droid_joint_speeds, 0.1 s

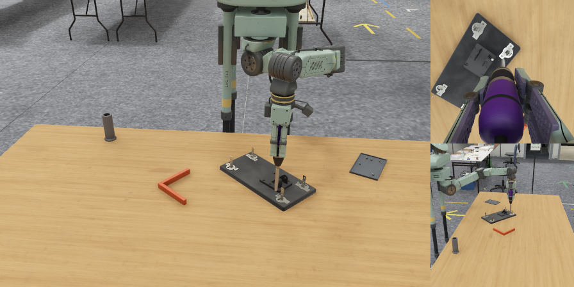R joints -49 104 81 81 -103 -101 64, 790 69 192, 0 0 -100, 99 -14 0, 36. Torso joints 611. Base. Camera 1823 -4 788, -86 -10 -50, -11 99 -1

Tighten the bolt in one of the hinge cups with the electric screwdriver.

[-0.16, -0.04, -0.03, 0.09, 0.02, -0.01, 0.08, 0.84, 0.000, 0.000, 0.000, 0.00]
